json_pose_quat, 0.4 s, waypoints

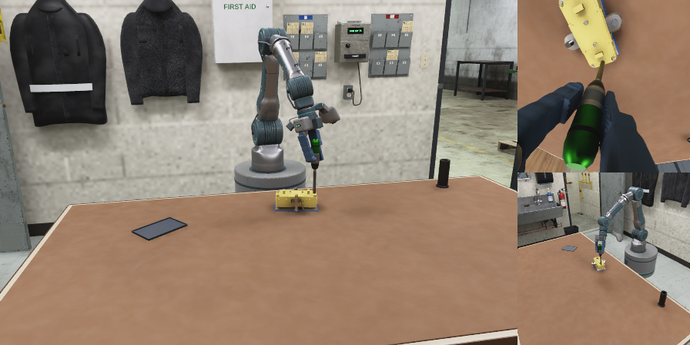R 422 329 182, 10 29 -95, -93 37 1, 30. Base. Camera 1818 651 550, -89 -35 -28, -36 93 -2
{"arm": {"position": [0.422, 0.329, 0.182], "rotation": [0.124, -0.556, 0.817, 0.093], "gripper": 0.030}, "base": [0.000, 0.000, 0.000]}

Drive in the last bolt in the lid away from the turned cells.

{"arm": {"position": [0.422, 0.328, 0.183], "rotation": [0.121, -0.578, 0.802, 0.094], "gripper": 0.000}}
